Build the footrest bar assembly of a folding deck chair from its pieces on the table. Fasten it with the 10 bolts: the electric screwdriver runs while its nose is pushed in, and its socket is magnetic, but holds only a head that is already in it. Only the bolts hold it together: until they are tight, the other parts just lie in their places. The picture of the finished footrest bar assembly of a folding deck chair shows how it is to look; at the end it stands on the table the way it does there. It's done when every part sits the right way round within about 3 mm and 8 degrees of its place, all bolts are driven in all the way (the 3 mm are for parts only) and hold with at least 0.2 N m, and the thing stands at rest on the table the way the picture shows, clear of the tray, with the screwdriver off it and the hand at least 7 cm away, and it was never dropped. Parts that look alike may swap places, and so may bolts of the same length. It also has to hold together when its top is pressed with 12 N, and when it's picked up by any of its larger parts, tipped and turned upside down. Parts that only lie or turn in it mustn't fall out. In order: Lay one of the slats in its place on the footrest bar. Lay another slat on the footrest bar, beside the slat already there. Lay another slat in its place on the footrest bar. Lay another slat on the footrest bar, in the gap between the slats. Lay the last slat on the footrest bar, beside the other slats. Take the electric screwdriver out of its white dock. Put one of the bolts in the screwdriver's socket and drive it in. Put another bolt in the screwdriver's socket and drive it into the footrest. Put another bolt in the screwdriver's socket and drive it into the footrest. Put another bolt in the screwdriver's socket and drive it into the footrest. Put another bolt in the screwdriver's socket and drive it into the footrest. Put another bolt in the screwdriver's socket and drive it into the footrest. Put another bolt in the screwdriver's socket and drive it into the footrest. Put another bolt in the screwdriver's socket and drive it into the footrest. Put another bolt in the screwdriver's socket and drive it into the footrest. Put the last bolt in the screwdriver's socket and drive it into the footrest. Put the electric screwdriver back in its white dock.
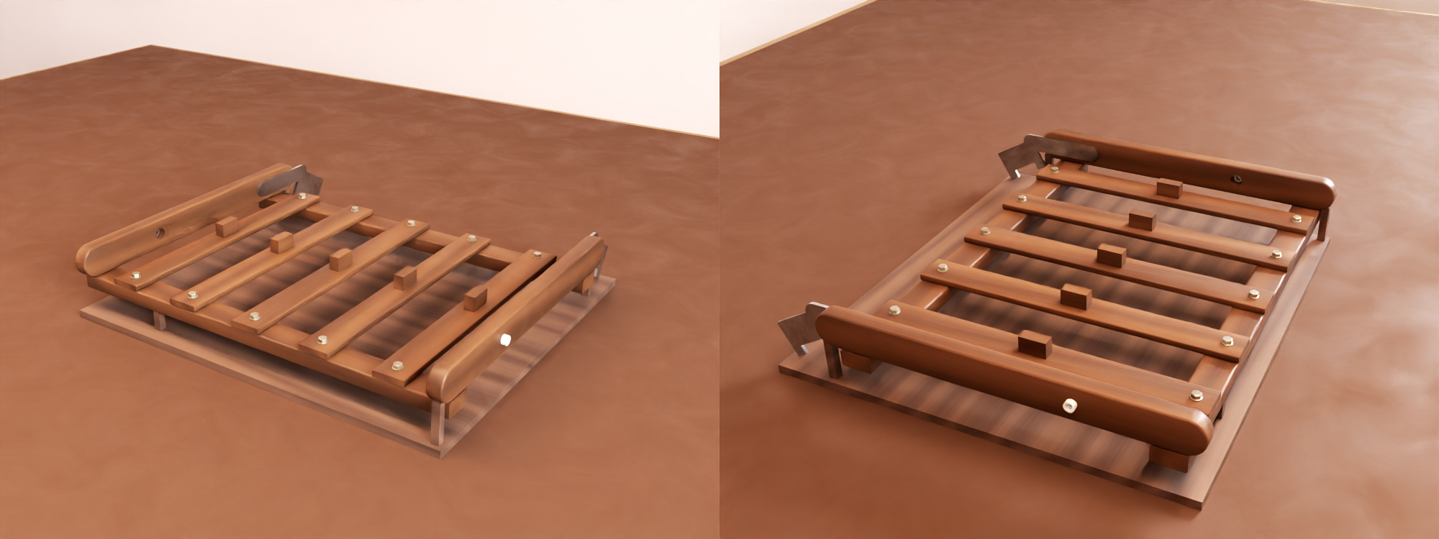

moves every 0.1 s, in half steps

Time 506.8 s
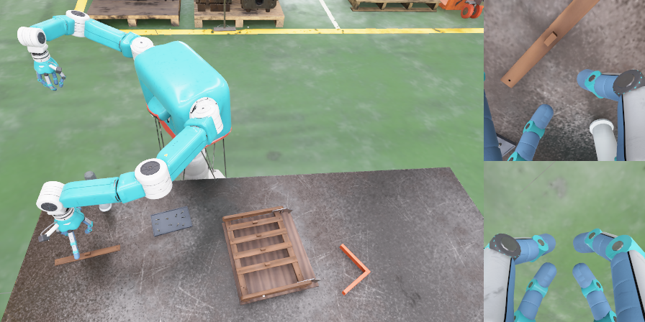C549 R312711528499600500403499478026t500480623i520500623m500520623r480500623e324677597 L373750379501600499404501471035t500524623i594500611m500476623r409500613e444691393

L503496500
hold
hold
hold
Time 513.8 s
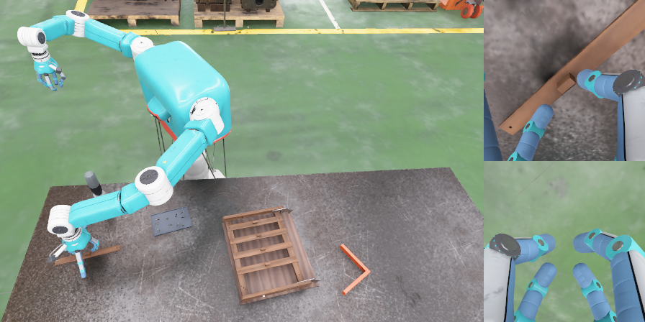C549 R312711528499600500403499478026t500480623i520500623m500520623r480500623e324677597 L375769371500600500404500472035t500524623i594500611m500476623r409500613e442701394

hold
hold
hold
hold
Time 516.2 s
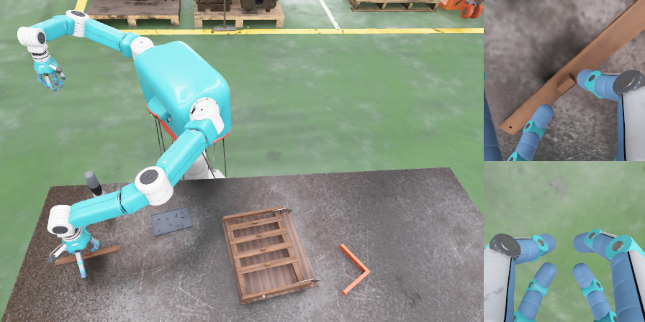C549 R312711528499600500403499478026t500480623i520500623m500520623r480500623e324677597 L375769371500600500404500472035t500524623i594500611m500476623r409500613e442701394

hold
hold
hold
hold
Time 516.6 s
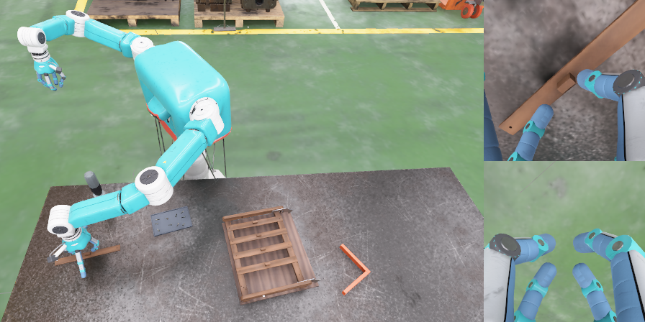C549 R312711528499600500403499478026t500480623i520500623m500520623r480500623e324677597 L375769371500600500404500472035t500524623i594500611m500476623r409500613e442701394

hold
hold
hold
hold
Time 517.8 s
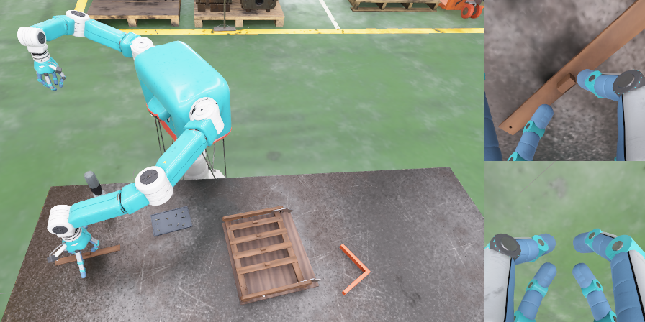C549 R312711528499600500403499478026t500480623i520500623m500520623r480500623e324677597 L375769371500600500404500472035t500524623i594500611m500476623r409500613e442701394

hold
hold
hold
hold
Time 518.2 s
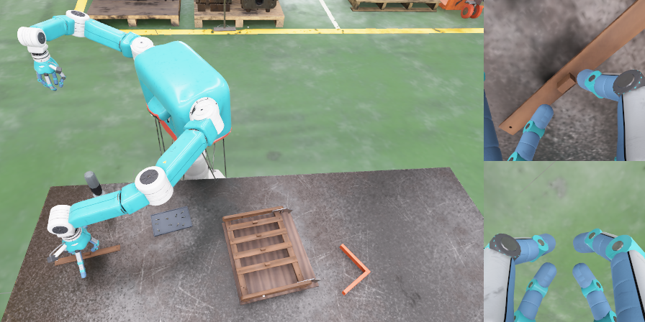C549 R312711528499600500403499478026t500480623i520500623m500520623r480500623e324677597 L375769371500600500404500472035t500524623i594500611m500476623r409500613e442701394

hold
hold
hold
hold
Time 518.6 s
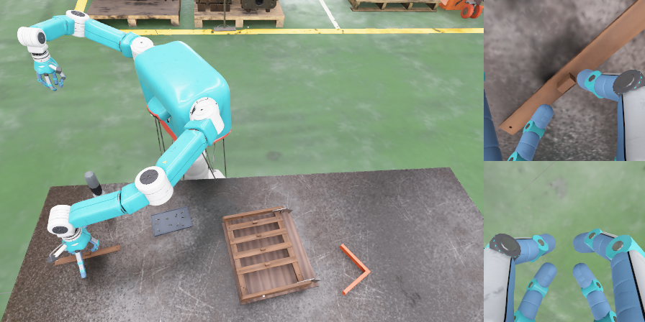C549 R312711528499600500403499478026t500480623i520500623m500520623r480500623e324677597 L375769371500600500404500472035t500524623i594500611m500476623r409500613e442701394

hold
hold
hold
L501500502
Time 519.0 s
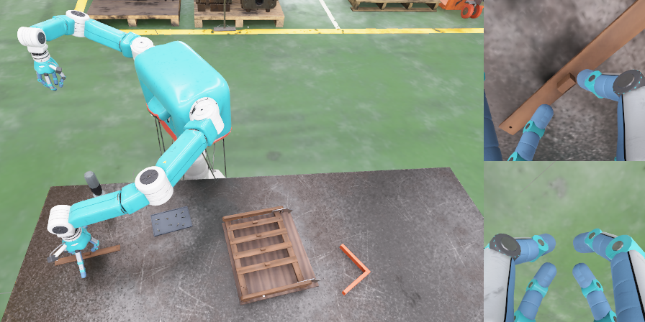C549 R312711528499600500403499478026t500480623i520500623m500520623r480500623e324677597 L375769371500600500404500472035t500524623i594500611m500476623r409500613e442701394

L501502502
L501508502
L500514503
L500516503
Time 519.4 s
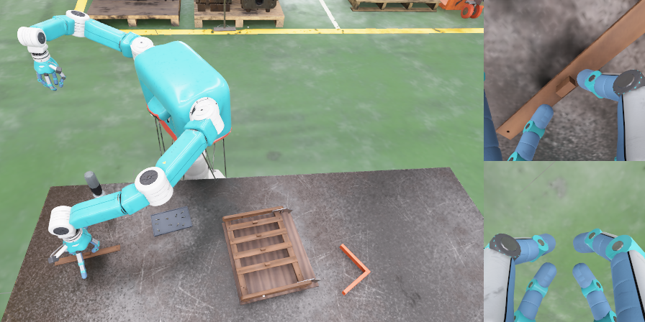C549 R312711528499600500403499478026t500480623i520500623m500520623r480500623e324677597 L374771371500600500404500472035t500524623i594500611m500476623r409500613e442702394

L501512502
L503506500
L502502499
hold
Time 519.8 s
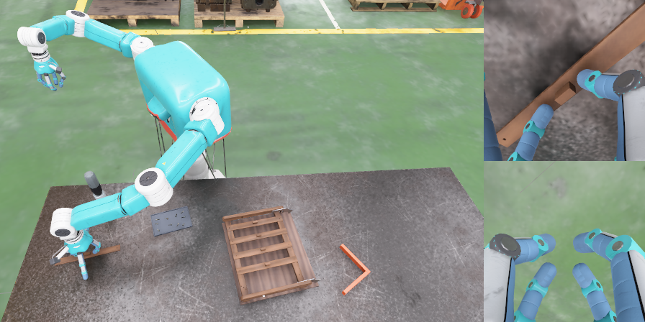C549 R312711528499600500403499478026t500480623i520500623m500520623r480500623e324677597 L374774371500600500404500472035t500524623i594500611m500476623r409500613e441703395

hold
Lt500498500i503500498m500502500r495500495
Lt500495500m500506500
hold
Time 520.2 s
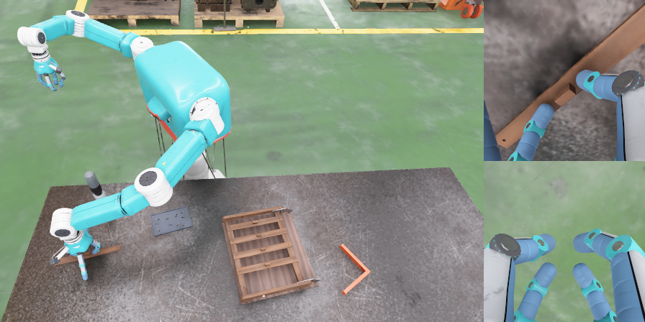C549 R312711528499600500403499478026t500480623i520500623m500520623r480500623e324677597 L374774371500600500404500472031t500522623i595500610m500478623r408500612e441704395

Lt500495500m500506500
Lt500495500m500506500
Lt500495500m500506500
Lt500495500m500506500
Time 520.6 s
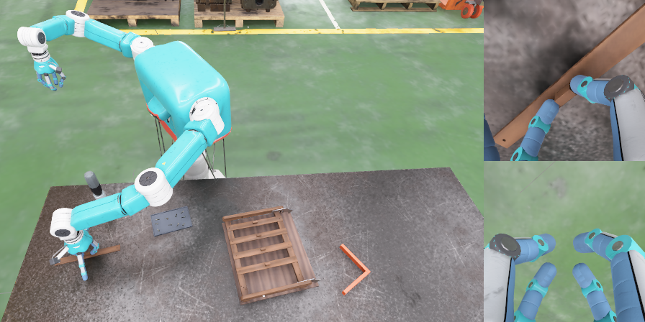C549 R312711528499600500403499478026t500480623i520500623m500520623r480500623e324677597 L374774371500600500404500472018t500516623i596500608m500485624r408500612e441704395

Lt500495500m500506500
Lt500498499m500504498
Lt500493496i497500502m500512493r498500498
Lt500488492i495500504m500518488r501500500
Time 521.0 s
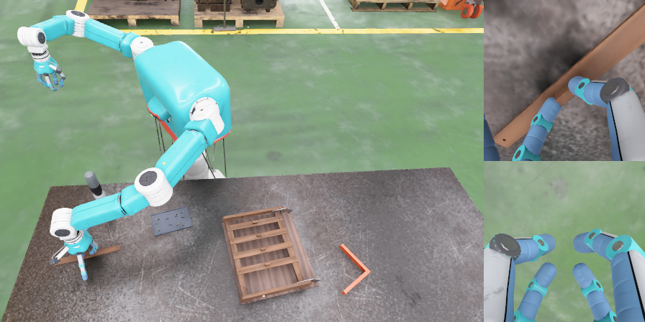C549 R312711528499600500403499478026t500480623i520500623m500520623r480500623e324677597 L374774371500600500404500472014t500514624i596500609m500487624r408500612e441704395

Lt500486492i495500504m500520488r503500502
Li495500504r504500503
Li495500504r503500502
Li495500504
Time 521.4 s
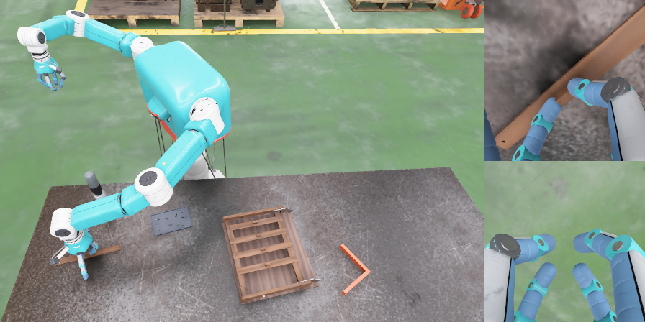C549 R312711528499600500403499478026t500480623i520500623m500520623r480500623e324677597 L374774371500600500404500472012t500513623i590500614m500488623r415500617e441704395

Li494500504
Li494500504r499500499
Li494500503
Li494500503
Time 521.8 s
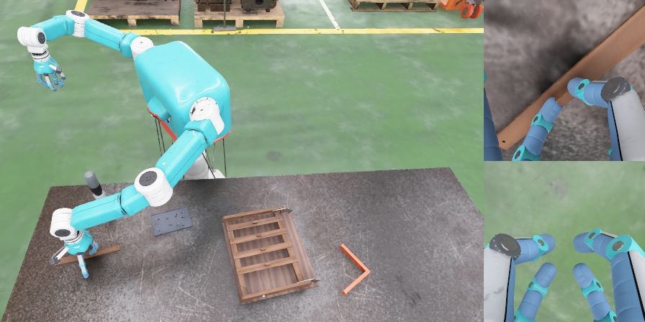C549 R312711528499600500403499478026t500480623i520500623m500520623r480500623e324677597 L374774371500600500404500472012t500513623i583500618m500488623r419500620e441704395

Li494500503
Li494500503
hold
hold
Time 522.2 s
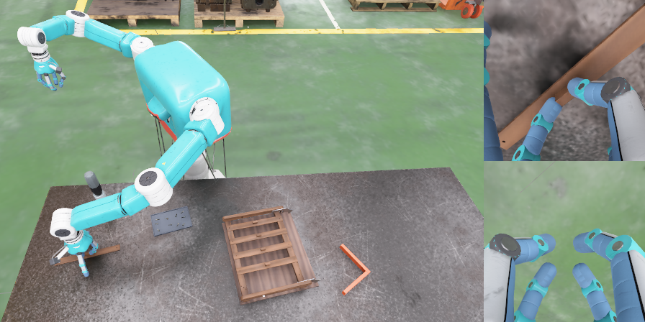C549 R312711528499600500403499478026t500480623i520500623m500520623r480500623e324677597 L374774371500600500404500472012t500513623i576500621m500488623r419500620e441704395

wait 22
Lt500486492
Lm500518489
hold
hold
hold
hold
hold
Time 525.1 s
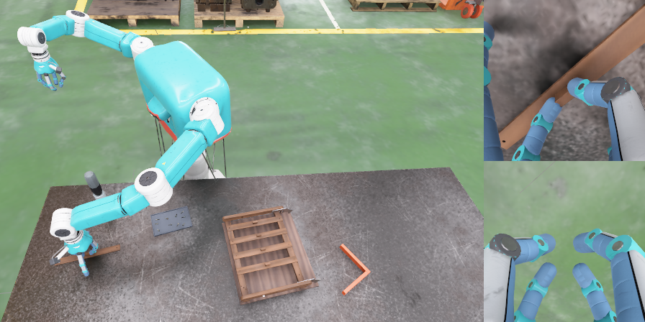C549 R312711528499600500403499478026t500480623i520500623m500520623r480500623e324677597 L374774371500600500404500472012t500513623i576500622m500488623r419500620e441704395

hold
hold
hold
hold
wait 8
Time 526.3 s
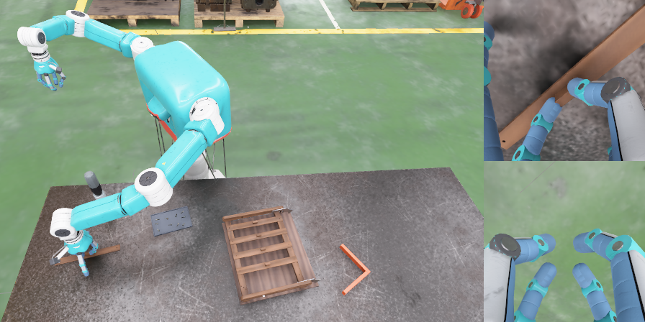C549 R312711528499600500403499478026t500480623i520500623m500520623r480500623e324677597 L374774371500600500404500472012t500513623i576500622m500488623r419500620e441704395

hold
hold
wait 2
Lm500518490
hold
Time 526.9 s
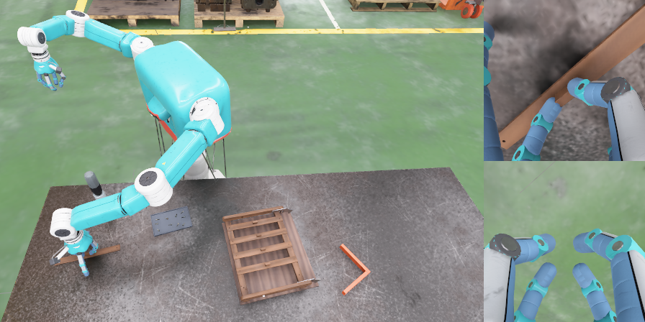C549 R312711528499600500403499478026t500480623i520500623m500520623r480500623e324677597 L374774371500600500404500472012t500513623i576500622m500488623r419500620e441704395

hold
hold
Lm500519489
hold
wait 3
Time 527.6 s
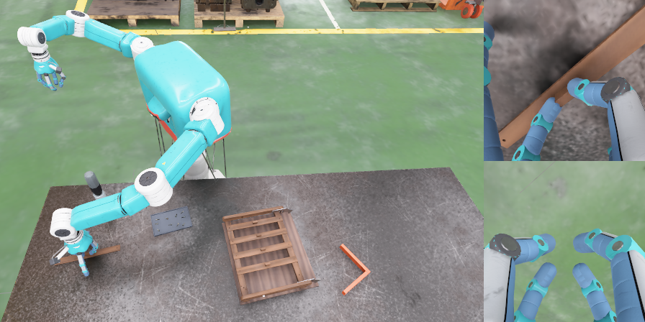C549 R312711528499600500403499478026t500480623i520500623m500520623r480500623e324677597 L374774371500600500404500472012t500513622i576500622m500487623r419500620e441704395

hold
hold
hold
hold
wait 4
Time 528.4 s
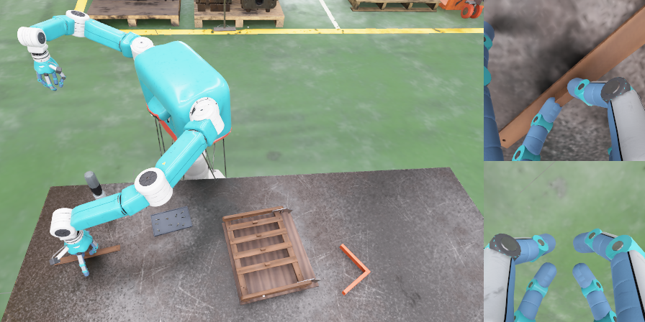C549 R312711528499600500403499478026t500480623i520500623m500520623r480500623e324677597 L374774371500600500404500472012t500513622i576500622m500487623r419500620e441704395

hold
hold
hold
hold
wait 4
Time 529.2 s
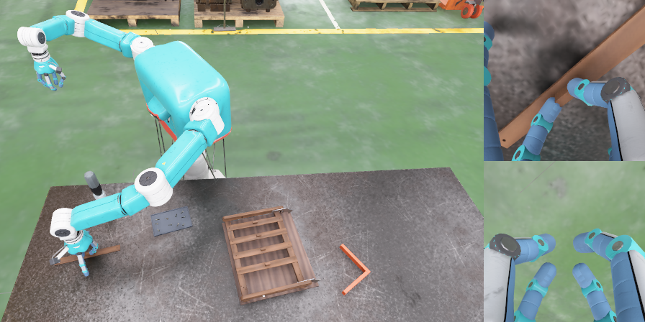C549 R312711528499600500403499478026t500480623i520500623m500520623r480500623e324677597 L374774371500600500404500472012t500513622i576500622m500487623r419500620e441704395

hold
hold
hold
hold
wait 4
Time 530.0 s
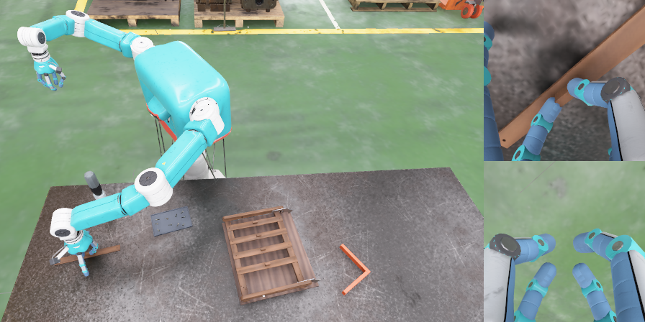C549 R312711528499600500403499478026t500480623i520500623m500520623r480500623e324677597 L374774371500600500404500472012t500513622i576500622m500487623r419500620e441704395

hold
hold
hold
hold
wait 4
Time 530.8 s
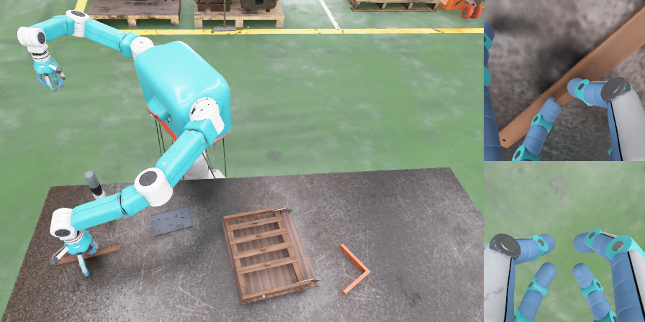C549 R312711528499600500403499478026t500480623i520500623m500520623r480500623e324677597 L374774371500600500404500472012t500513622i576500622m500487623r418500620e441704395

hold
hold
hold
hold
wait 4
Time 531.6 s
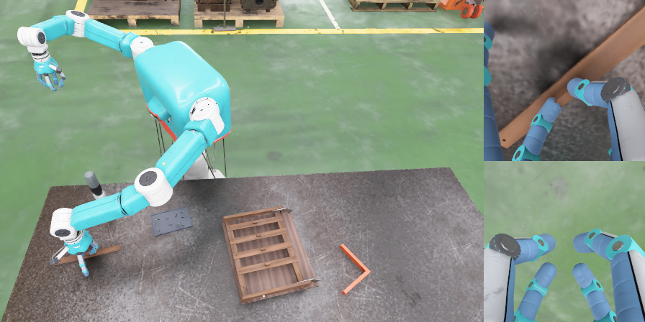C549 R312711528499600500403499478026t500480623i520500623m500520623r480500623e324677597 L374774371500600500404500472012t500513622i576500622m500487623r418500620e441704395

hold
hold
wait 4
L501496502
L501490502
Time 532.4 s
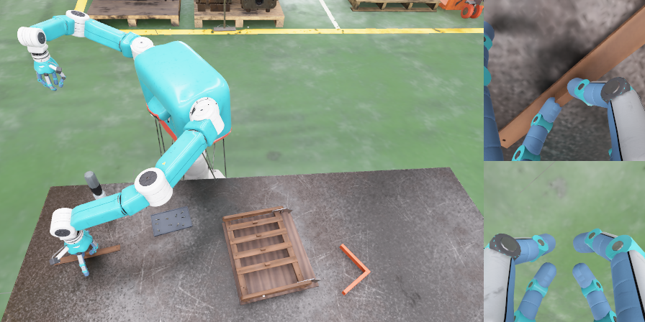C549 R312711528499600500403499478026t500480623i520500623m500520623r480500623e324677597 L374774371500600500404500472012t500513622i576500622m500487623r418500619e441704395

L504482502
L510472500
L519464496
L539462492
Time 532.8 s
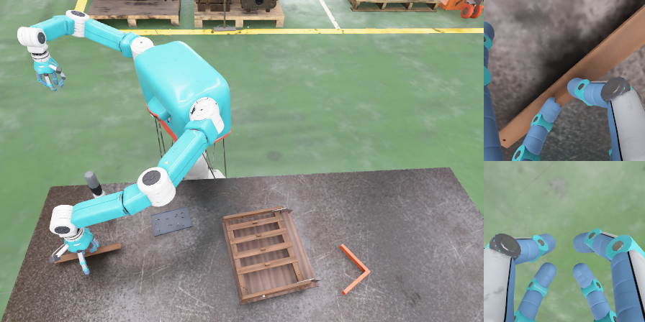C549 R312711528499600500403499478026t500480623i520500623m500520623r480500623e324677597 L377768371500600499404500472012t500513622i575500622m500487623r418500619e444700393

L561464489
L584470488
L598474487500502500500t500487493
L603474487
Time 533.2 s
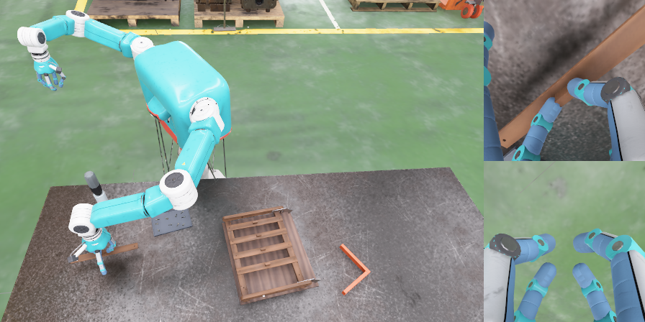C549 R312711528499600500403499478026t500480623i520500623m500520623r480500623e324677597 L396762368500600499404499473012t500513622i575500622m500487623r418500619e463694387

L601472488
L601472488
L600474486
L601476483500502500500
